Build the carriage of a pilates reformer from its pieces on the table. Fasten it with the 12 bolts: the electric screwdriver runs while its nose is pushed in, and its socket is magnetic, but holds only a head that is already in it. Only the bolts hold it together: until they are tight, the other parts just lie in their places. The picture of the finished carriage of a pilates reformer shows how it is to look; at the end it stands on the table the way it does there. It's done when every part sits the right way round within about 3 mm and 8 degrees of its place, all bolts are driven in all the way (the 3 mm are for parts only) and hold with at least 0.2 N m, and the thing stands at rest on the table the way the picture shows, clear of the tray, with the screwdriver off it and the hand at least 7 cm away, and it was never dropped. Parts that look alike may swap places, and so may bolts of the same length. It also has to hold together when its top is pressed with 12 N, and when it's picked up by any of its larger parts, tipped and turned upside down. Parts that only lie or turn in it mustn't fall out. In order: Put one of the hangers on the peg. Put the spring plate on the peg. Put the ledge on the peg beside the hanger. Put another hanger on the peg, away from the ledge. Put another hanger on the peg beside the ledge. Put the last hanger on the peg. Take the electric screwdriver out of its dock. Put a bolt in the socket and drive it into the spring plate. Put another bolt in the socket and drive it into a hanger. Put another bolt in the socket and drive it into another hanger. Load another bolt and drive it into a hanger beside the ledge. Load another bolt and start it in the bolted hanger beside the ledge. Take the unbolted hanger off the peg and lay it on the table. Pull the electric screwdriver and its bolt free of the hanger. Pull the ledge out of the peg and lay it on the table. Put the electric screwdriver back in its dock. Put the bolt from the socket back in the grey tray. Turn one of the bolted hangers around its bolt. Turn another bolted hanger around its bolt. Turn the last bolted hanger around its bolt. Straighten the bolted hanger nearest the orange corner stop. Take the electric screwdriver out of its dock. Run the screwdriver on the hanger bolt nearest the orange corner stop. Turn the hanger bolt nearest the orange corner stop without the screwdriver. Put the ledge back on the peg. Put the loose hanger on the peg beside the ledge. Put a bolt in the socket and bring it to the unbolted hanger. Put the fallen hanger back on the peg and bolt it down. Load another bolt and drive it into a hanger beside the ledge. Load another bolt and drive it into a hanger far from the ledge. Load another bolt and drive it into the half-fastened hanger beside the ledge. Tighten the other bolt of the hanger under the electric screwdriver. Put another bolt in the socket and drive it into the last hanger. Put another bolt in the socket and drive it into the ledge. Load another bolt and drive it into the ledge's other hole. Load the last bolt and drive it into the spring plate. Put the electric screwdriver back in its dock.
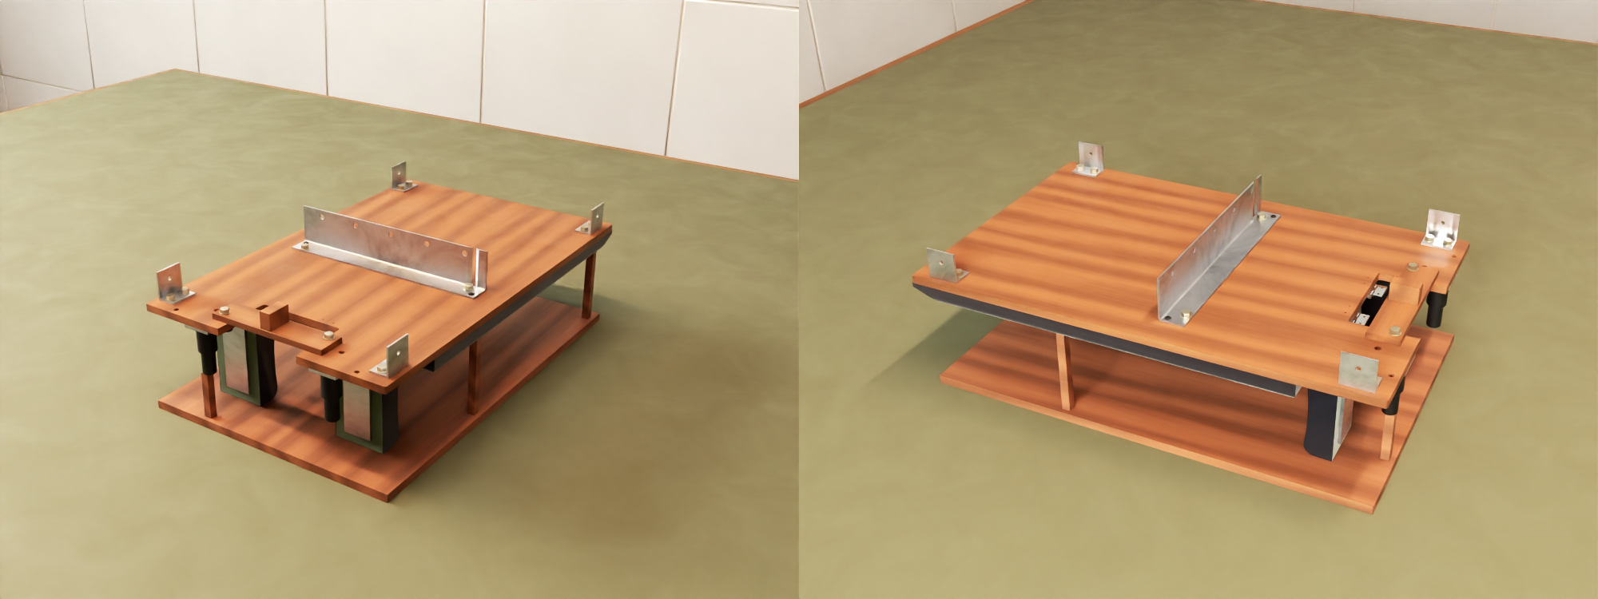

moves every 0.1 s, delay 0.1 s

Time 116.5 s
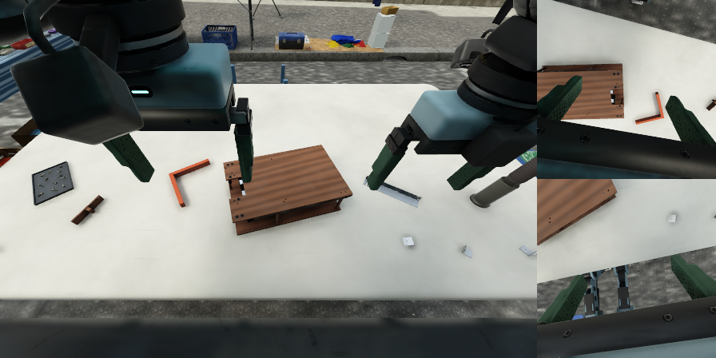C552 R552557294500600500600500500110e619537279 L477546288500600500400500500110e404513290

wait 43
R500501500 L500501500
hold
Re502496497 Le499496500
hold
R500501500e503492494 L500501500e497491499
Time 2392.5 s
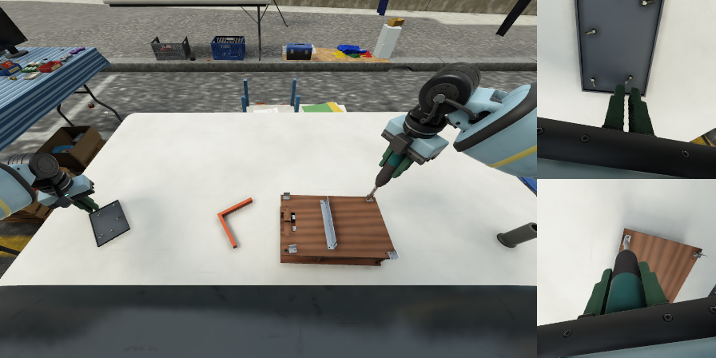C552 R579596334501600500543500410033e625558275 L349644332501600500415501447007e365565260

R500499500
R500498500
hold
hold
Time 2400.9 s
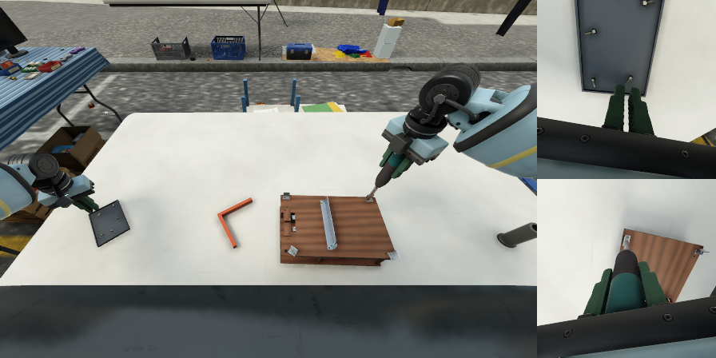C552 R579595333501600500540500408033e625558275 L349644332501600500415501447007e365565260

hold
hold
hold
R500499500
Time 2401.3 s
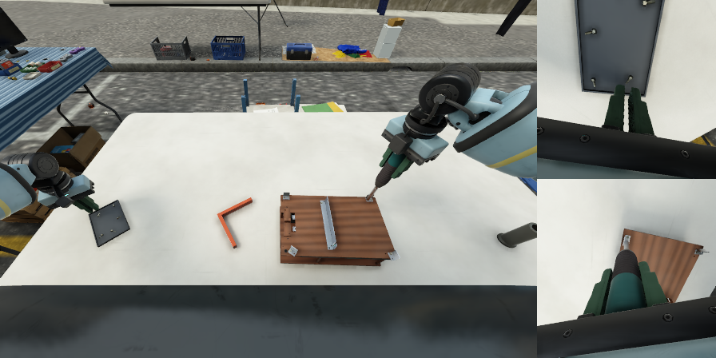C552 R579595333501600500540500408033e625558275 L349644332501600500415501447007e365565260

R500501500
R500506500
R500507500500501500500
R500501500
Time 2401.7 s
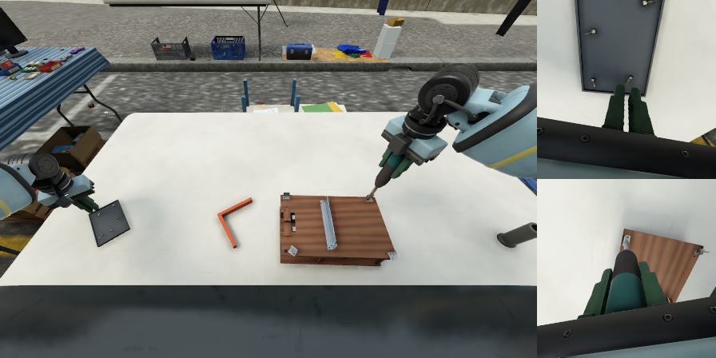C552 R579596333501600500540500408033e625558275 L349644332501600500415501447007e365565260

R500496500
R500497500
hold
hold
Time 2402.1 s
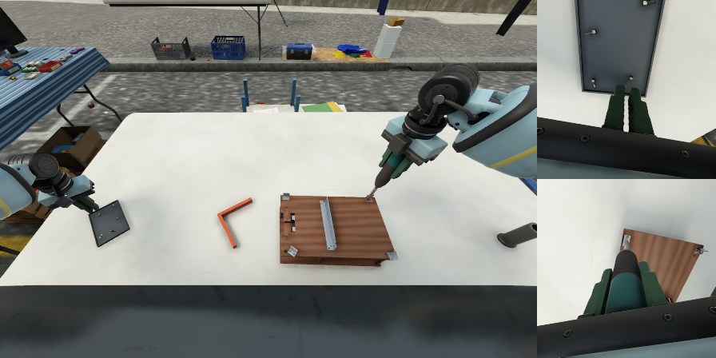C552 R579596333501600500539500408033e625558275 L349644332501600500415501447007e365565260

hold
hold
hold
hold
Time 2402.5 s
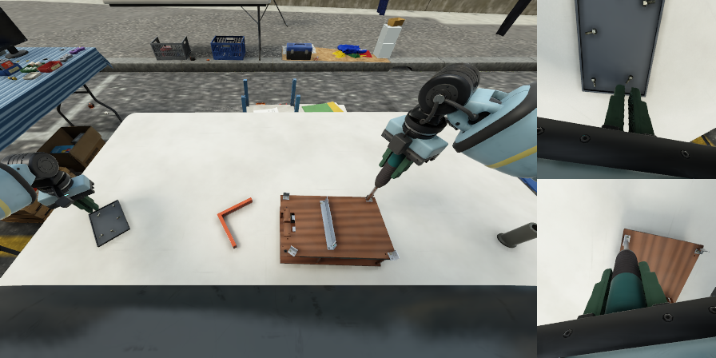C552 R579595333501600500539500408033e625558275 L349644332501600500415501447007e365565260

hold
R500499500
R500500500
R500505500
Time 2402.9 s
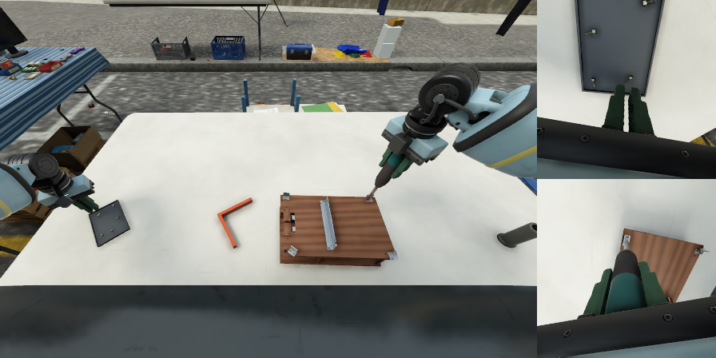C552 R579595333501600500539500408033e625558275 L349644332501600500415501447007e365565260

R500507500500501500500
R500502500
R500497500
R500497500
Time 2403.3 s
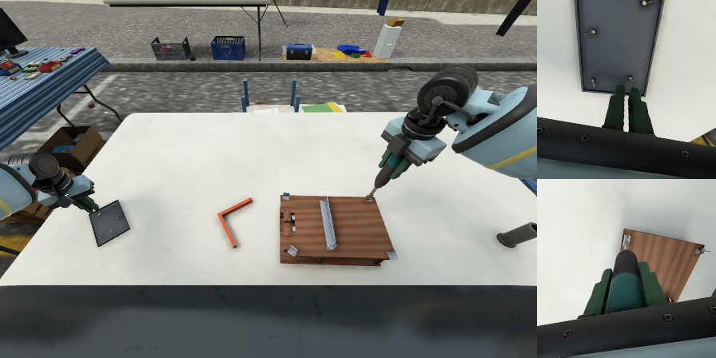C552 R579596334501600500538499408033e625558275 L349644332501600500415501447007e365565261

hold
hold
hold
hold
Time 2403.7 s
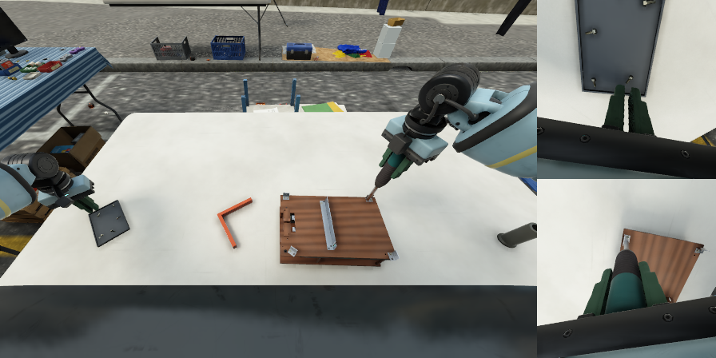C552 R579595333501600500538500408033e625558275 L349644332501600500415501447007e365565260

hold
hold
hold
hold
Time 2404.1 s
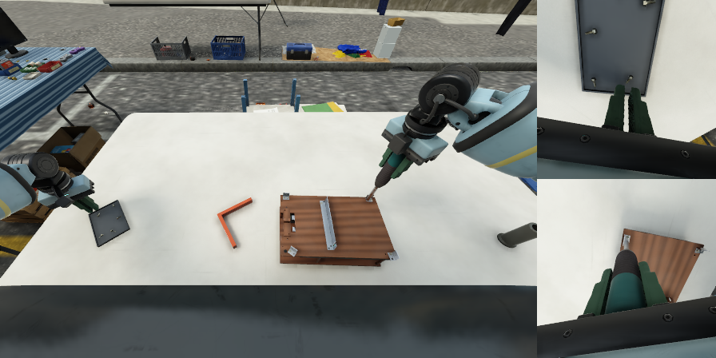C552 R579595333501600500538500408033e625558275 L349644332501600500415501447007e365565260

R500499500501501500500
R500503500
R500507500
R500505500
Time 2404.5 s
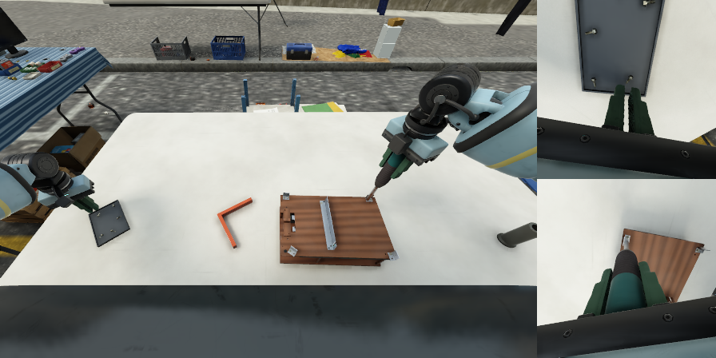C552 R579596333501600500537500407033e625558274 L349644332501600500415501447007e365565260

R500498500
R500496501
R500497501500501500500
hold
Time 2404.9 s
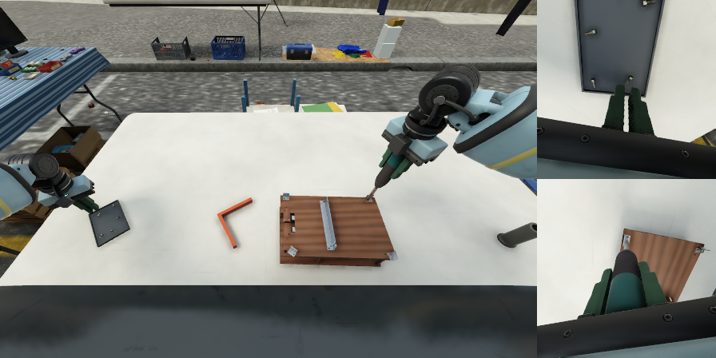C552 R579596333501600500537500407033e625558275 L349644332501600500415501447007e365565260

R500498500
hold
hold
hold
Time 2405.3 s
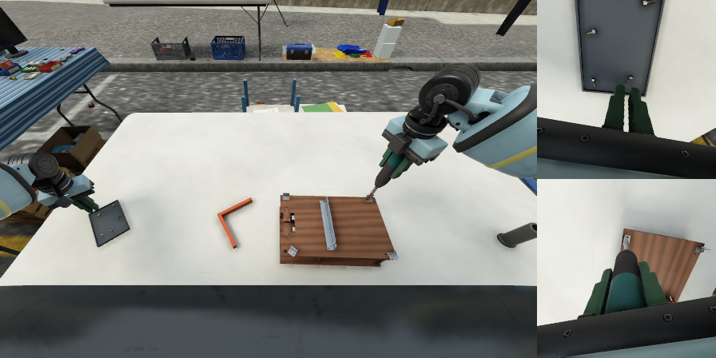C552 R579595333501600500536500407033e625558275 L349644332501600500415501447007e365565260

hold
hold
R500499500
R500503500
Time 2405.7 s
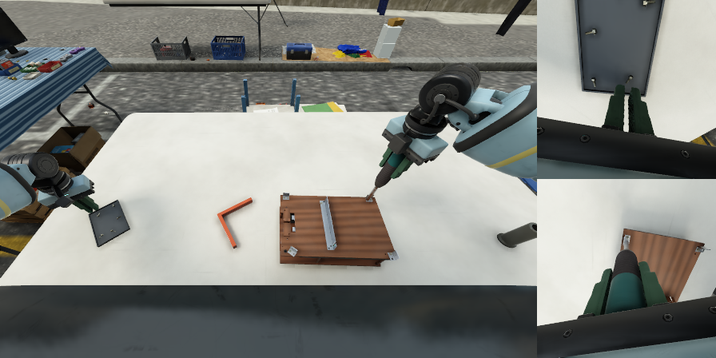C552 R579595333501600500536500407033e625558275 L349644332501600500415501447007e365565260

R501507499
R501506500
R501499500
R500497500500501499500
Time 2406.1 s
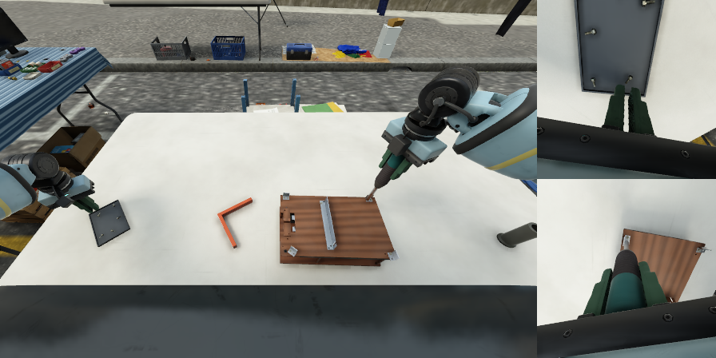C552 R579596333500600500536500407033e625558274 L349644332501600500415501447007e365565261

R500498500
hold
hold
hold
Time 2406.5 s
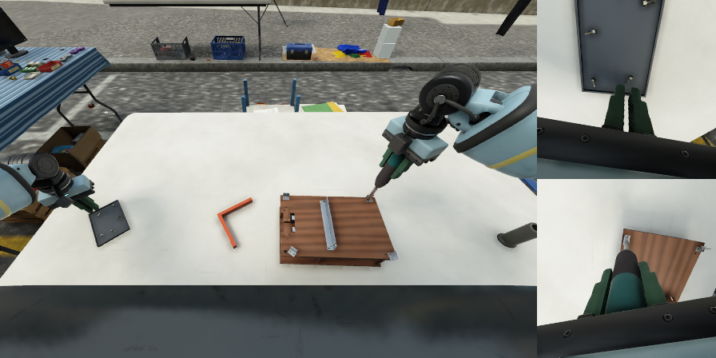C552 R579595333501600500536500407033e625558274 L349644332501600500415501447007e365565260

hold
hold
hold
hold
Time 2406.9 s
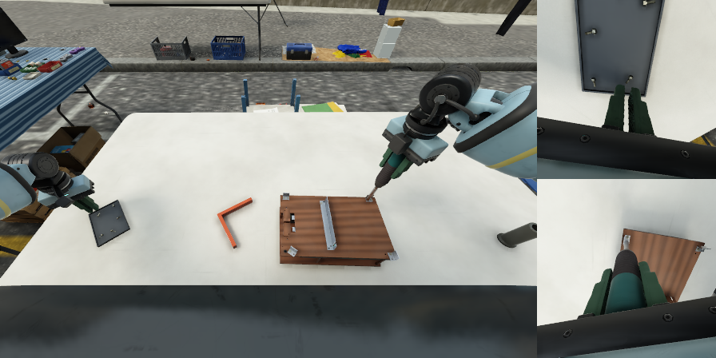C552 R579595333500600500536500407033e625558274 L349644332501600500415501447007e365565260

R500499500
R500502500
R500507500
hold
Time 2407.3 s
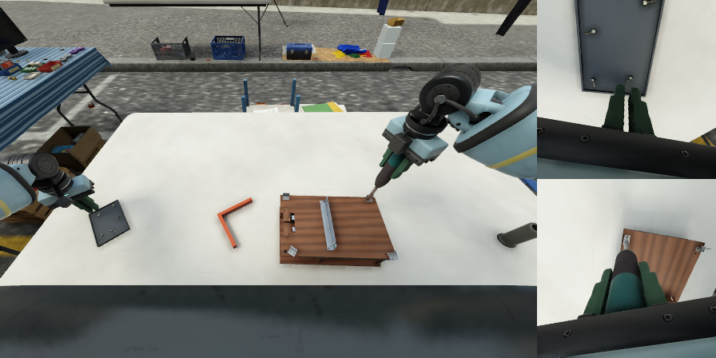C552 R579596333501600500536500407033e625558274 L349644332501600500415501447007e365565260

R500499500
R501496500500501500500
R500498500
hold
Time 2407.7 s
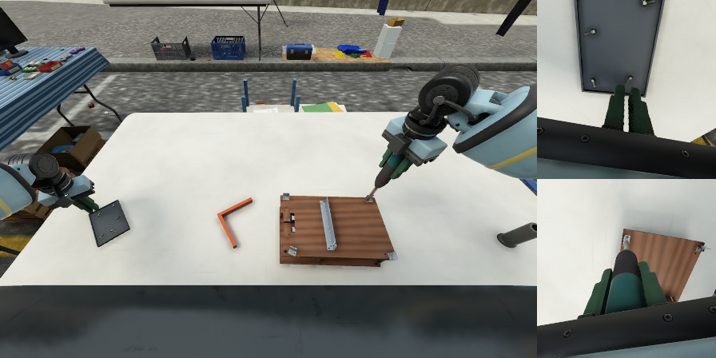C552 R579596333500600500535500406033e625558274 L349644332501600500415501447007e365565260

hold
hold
hold
hold
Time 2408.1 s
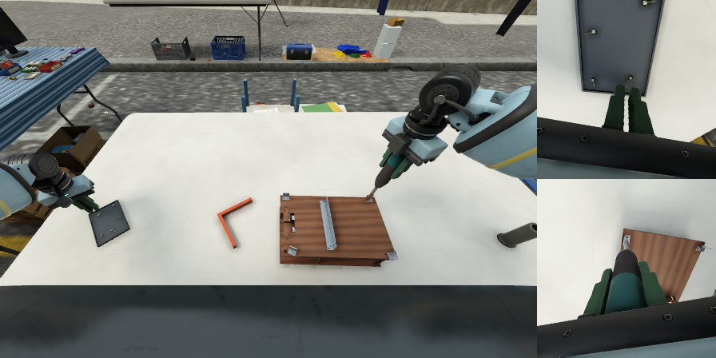C552 R579595333501600500535500406033e625558274 L349644332501600500415501447007e365565260

hold
hold
R500499500
hold
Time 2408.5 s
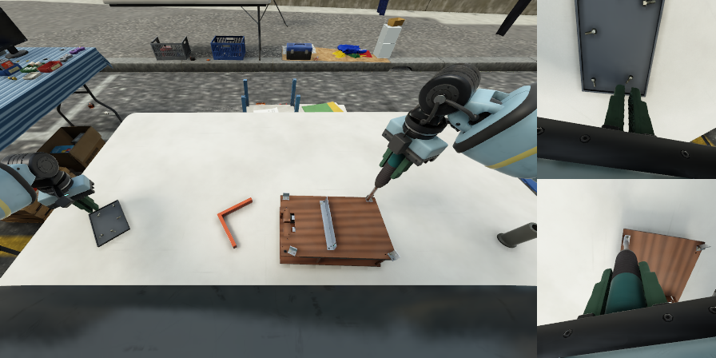C552 R579595333501600500535500406033e625558275 L349644332501600500415501447007e365565260

hold
hold
hold
hold
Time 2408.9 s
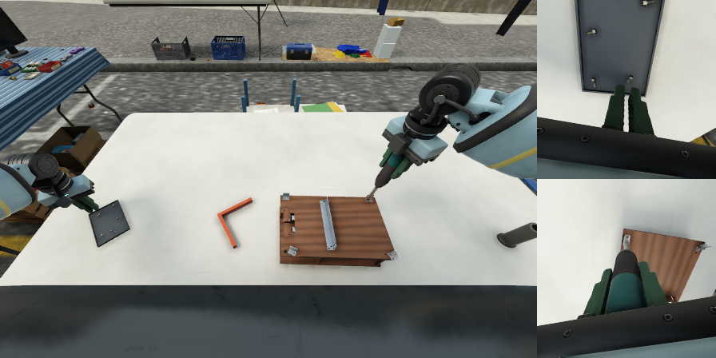C552 R579595333501600500535500406033e625558274 L349644332501600500415501447007e365565260

hold
hold
hold
hold
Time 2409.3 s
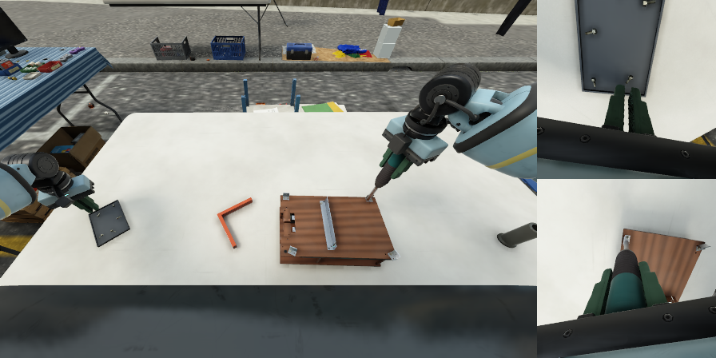C552 R579595333501600500535500406033e625558274 L349644332501600500415501447007e365565260

hold
hold
hold
hold
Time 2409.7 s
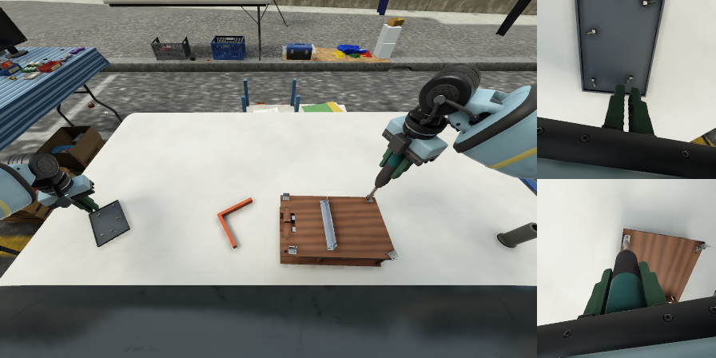C552 R579595333501600500535500406033e625558274 L349644332501600500415501447007e365565260

hold
R500500500
R500504500
R500508500500501500500
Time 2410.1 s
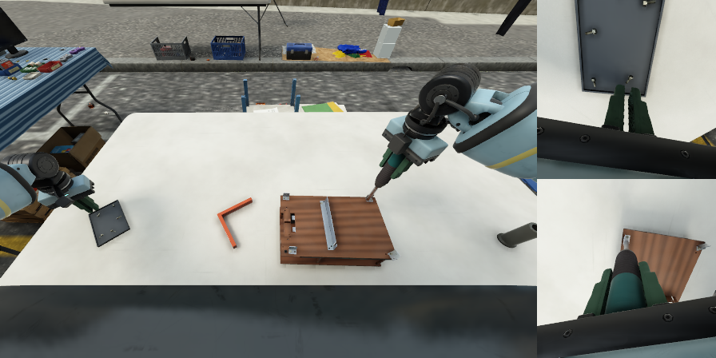C552 R579596333501600500535500406033e625558274 L349644332501600500415501447007e365565260

R500504500
R500497500
R500497500
hold
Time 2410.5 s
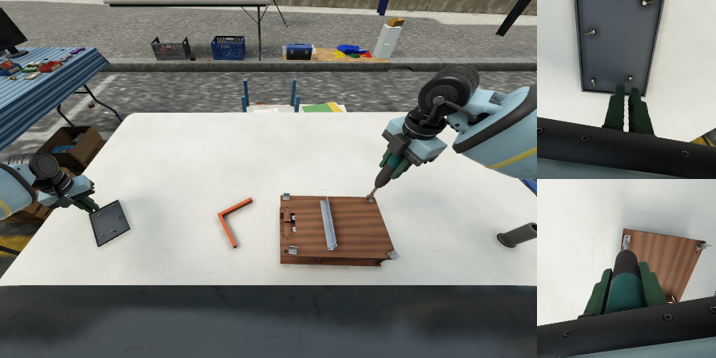C552 R579596333501600500534500406033e625558275 L349644332501600500415501447007e365565261

hold
hold
hold
hold
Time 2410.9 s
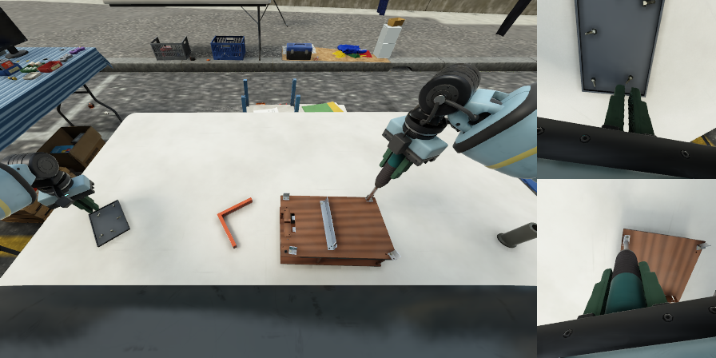C552 R579595333501600500534500406033e625558274 L349644332501600500415501447007e365565260

hold
hold
R500499500
R501500500
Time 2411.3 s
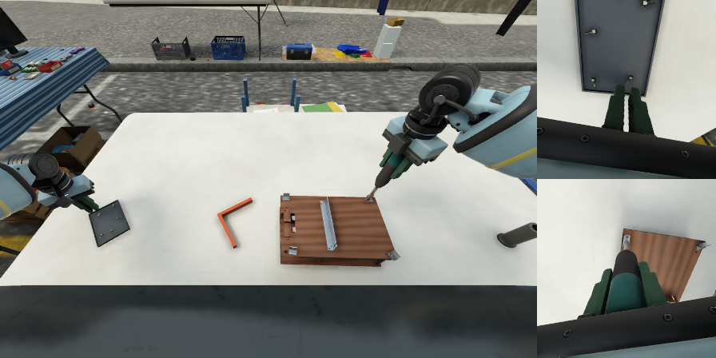C552 R579595333501600500534500406033e625558274 L349644332501600500415501447007e365565260

R501504500500501500500
R500507500
R500503500
R500497500
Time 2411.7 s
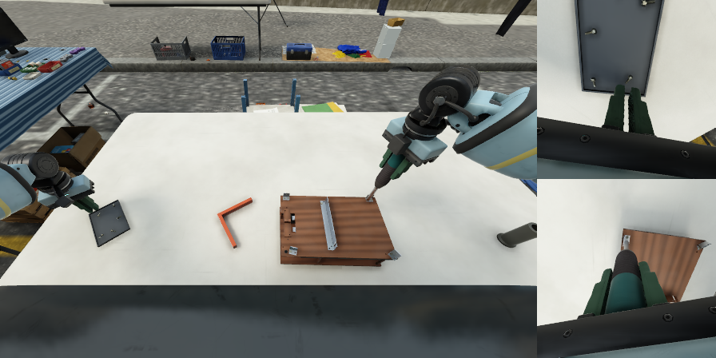C552 R579596333501600500533500406033e625558275 L349644332501600500415501447007e365565261

R501496500
R500498500
hold
hold
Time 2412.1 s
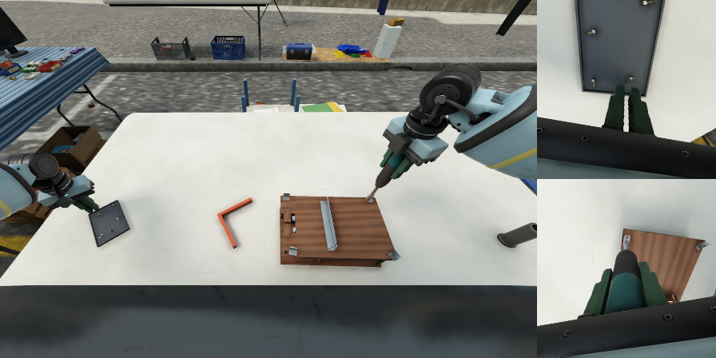C552 R579595333501600500533500406033e625558274 L349644332501600500415501447007e365565260

hold
hold
hold
hold
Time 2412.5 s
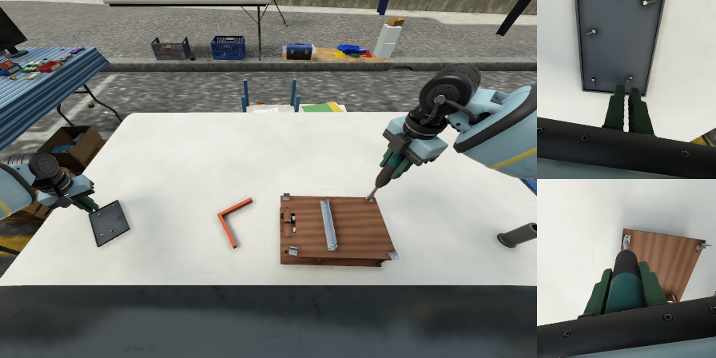C552 R579595333501600500533500406033e625558274 L349644332501600500415501447007e365565260

hold
R500499500500501500500
R500503500
R500508499
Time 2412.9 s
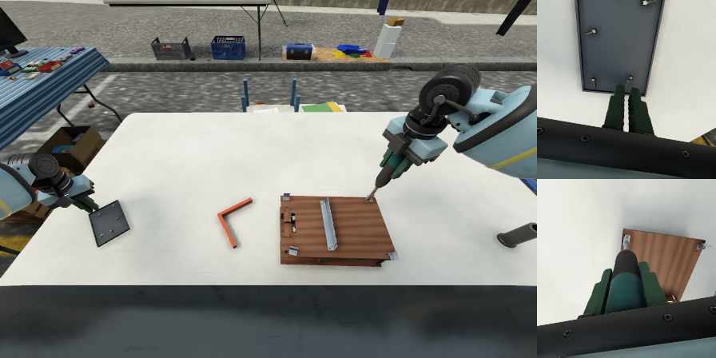C552 R579596333501600500532500405033e625558274 L349644332501600500415501447007e365565260

R500505499
R500498500
R500496500
hold
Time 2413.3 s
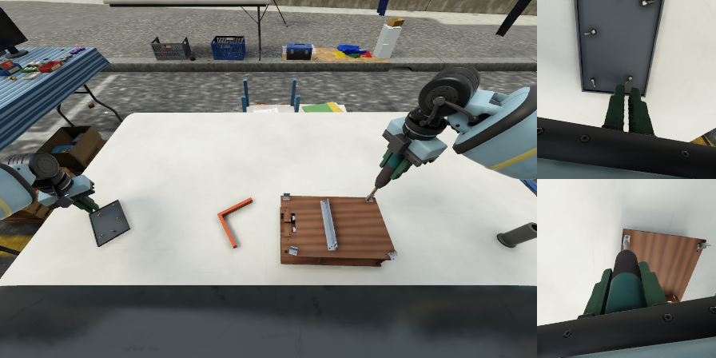C552 R579596333501600500532500405033e625558275 L349644332501600500415501447007e365565261

hold
R500499500500501500500
hold
hold
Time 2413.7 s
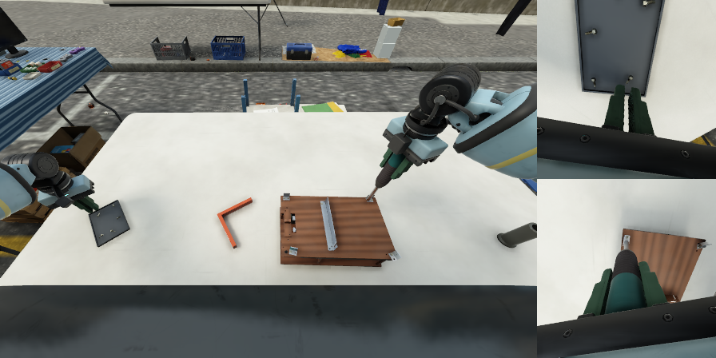C552 R579596333501600500531500405033e625558274 L349644332501600500415501447007e365565260

hold
hold
hold
hold
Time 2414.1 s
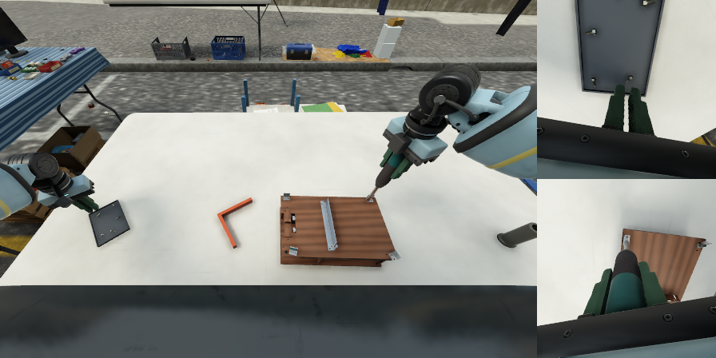C552 R579596333501600500531500405033e625558274 L349644332501600500415501447007e365565260

R501503500
R501508500
R501506500
R500498500
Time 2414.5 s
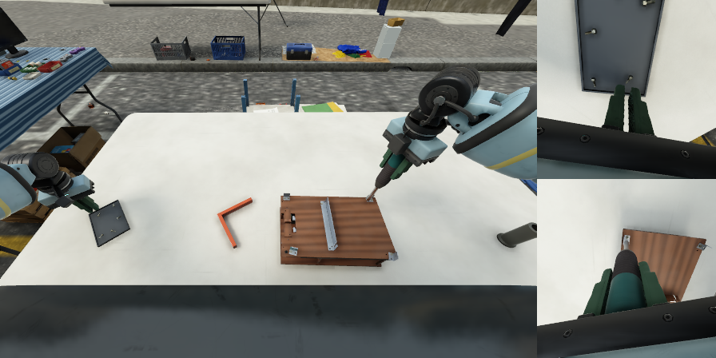C552 R579597333501600500532500405033e625558274 L349644332501600500415501447007e365565260

R500496500
R500498500
R501498500501501500500
hold
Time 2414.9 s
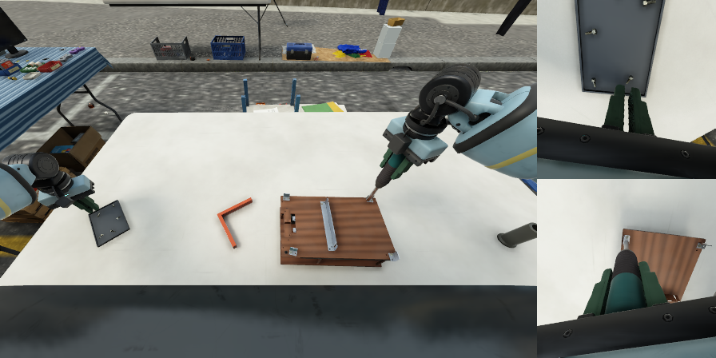C552 R579596333501600500531500405033e625558274 L349644332501600500415501447007e365565260

R500499500
R500499500500500499500
hold
hold
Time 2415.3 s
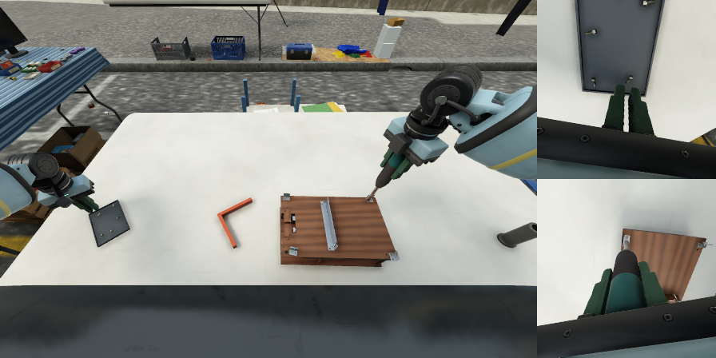C552 R579596333501600500531500405033e625558274 L349644332501600500415501447007e365565260

R500499500
hold
R500502500
R500507500
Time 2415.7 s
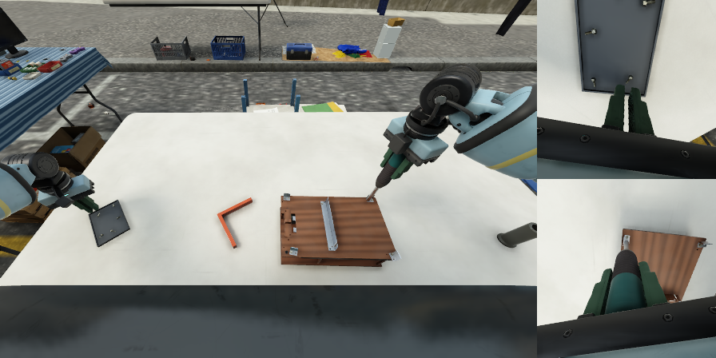C552 R579596333501600500531500405033e625558274 L349644332501600500415501447007e365565260

R500506500
R500499500500501500500
R500500501500500500500
hold
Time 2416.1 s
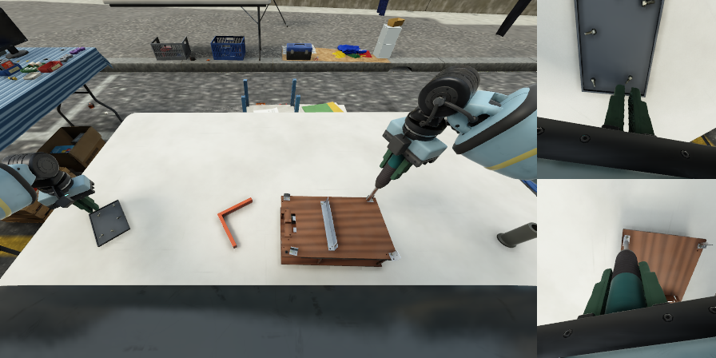C552 R579596333501600500531500405033e625558275 L349644332501600500415501447007e365565261

hold
R500501500
hold
hold
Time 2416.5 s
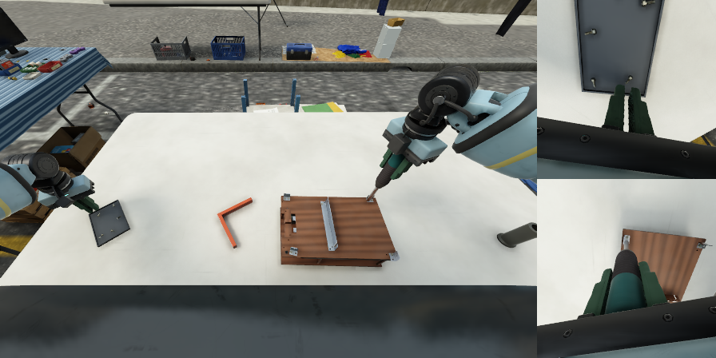C552 R579596333501600500531500405033e625558275 L349644332501600500415501447007e365565261

hold
R501499500
R501497500
R501496500
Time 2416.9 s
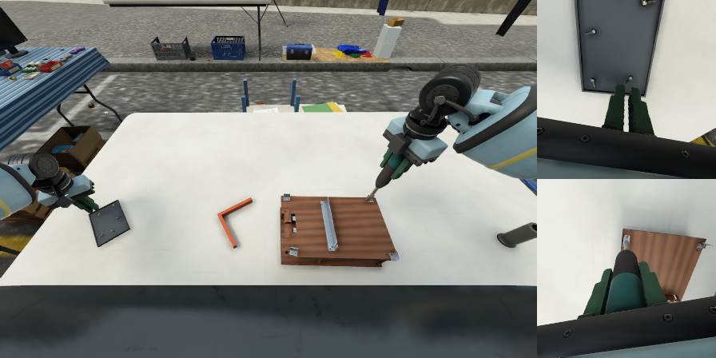C552 R579596333501600500531500405033e625558274 L349644332501600500415501447007e365565260

hold
hold
hold
hold
